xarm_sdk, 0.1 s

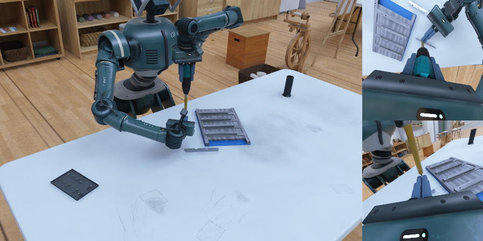R 392 -72 854, -64 76 -13, 77 64 1, 1. L 382 -64 1037, 1 0 -100, -35 -94 -1, 34. Base. Camera 1356 -873 1575, -67 54 -50, 62 79 3
right.set_servo_cartesian([392.3, -72.5, 854.4, 173.4, -82.6, 136.6])
right.set_gripper_position(10)
left.set_servo_cartesian([382.1, -64.3, 1037.5, -179.7, -0.5, -20.5])
left.set_gripper_position(261)
base.move(0.0, 0.0, 0.0)

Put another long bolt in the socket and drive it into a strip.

right.set_servo_cartesian([392.3, -72.5, 853.5, 173.5, -82.6, 136.5])
right.set_gripper_position(72)
left.set_servo_cartesian([381.7, -64.4, 1038.9, -179.9, -0.3, -20.5])
left.set_gripper_position(2)
base.move(-0.1, 0.1, 0.0)
